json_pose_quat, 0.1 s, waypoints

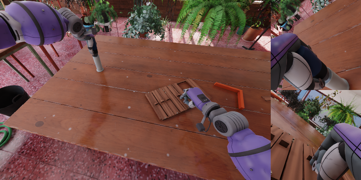R 550 -147 27, 48 27 -84, 73 42 55, 0, tips 21 44 81, 17 47 124, 7 44 75, -10 40 66. L 692 388 136, 2 2 -100, -96 -27 -2, 26, tips 14 -25 124, 21 -68 125, 4 -64 124, -12 -64 122. Base. Head 13 50. Camera 181 17 476, 63 14 -77, 22 -97 0
{"right": {"position": [0.550, -0.147, 0.027], "rotation": [0.145, 0.482, 0.829, 0.245], "gripper": 0.000, "thumb": [0.021, 0.044, 0.081], "index": [0.017, 0.047, 0.124], "middle": [0.007, 0.044, 0.075], "ring": [-0.010, 0.040, 0.066]}, "left": {"position": [0.692, 0.388, 0.136], "rotation": [0.014, -0.795, 0.606, 0.001], "gripper": 0.026, "thumb": [0.014, -0.025, 0.124], "index": [0.021, -0.068, 0.125], "middle": [0.004, -0.064, 0.124], "ring": [-0.012, -0.064, 0.122]}, "base": [0.000, 0.000, 0.000], "head": [0.225, 0.874]}

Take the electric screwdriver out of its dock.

{"right": {"position": [0.551, -0.147, 0.026], "index": [0.017, 0.048, 0.125], "middle": [0.007, 0.044, 0.074]}, "left": {"position": [0.695, 0.387, 0.159], "rotation": [0.012, -0.795, 0.606, 0.002], "gripper": 0.011, "thumb": [0.018, -0.057, 0.113], "index": [0.020, -0.049, 0.119], "middle": [0.004, -0.060, 0.123]}, "head": [0.223, 0.874]}
